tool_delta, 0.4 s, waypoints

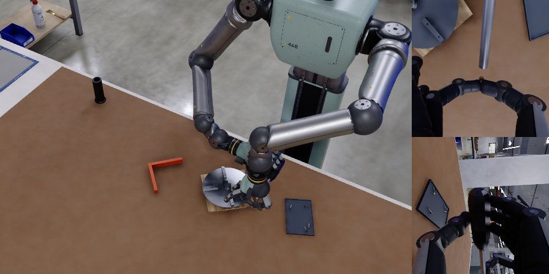R 274 1341 1122, 84 0 -54, 1 -100 2, 23, tips 0 -21 145, 23 20 146, 0 19 146, -23 19 147. L 184 1345 956, 0 100 0, 86 0 -51, 0, tips 0 8 129, 23 -84 142, 0 -6 131, -23 -84 142. Base. Camera 1477, 2 73 68, 100 -2 0

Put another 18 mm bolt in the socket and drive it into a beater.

R500501500500500500485t500526489i500483494m500486495r500486496 L514501499t500498499i500500500m500504497r500500500 B500500500
